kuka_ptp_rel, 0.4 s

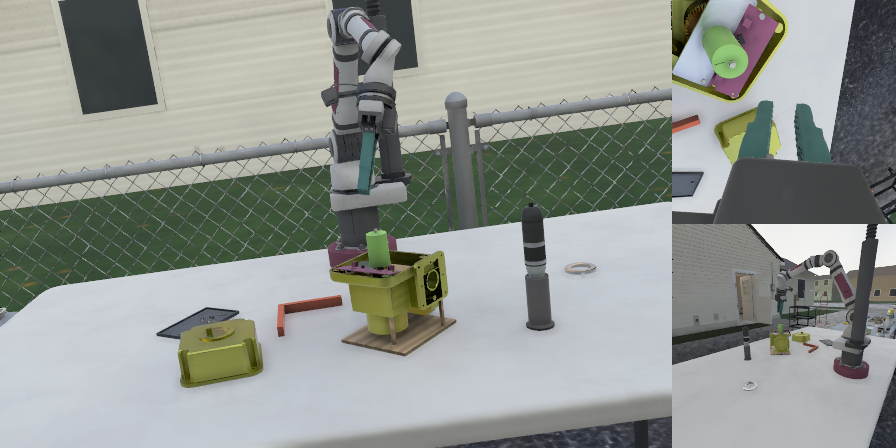R joints -10 23 86 -41 61 -74, 510 9 1041, 40 -26 -88, 89 -13 44, 17. Camera 1689 -28 1258, -97 -2 -23, 2 99 -14

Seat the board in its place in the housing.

PTP_REL {A1 5.49, A2 3.35, A3 -0.50, A4 9.53, A5 6.31, A6 6.51}
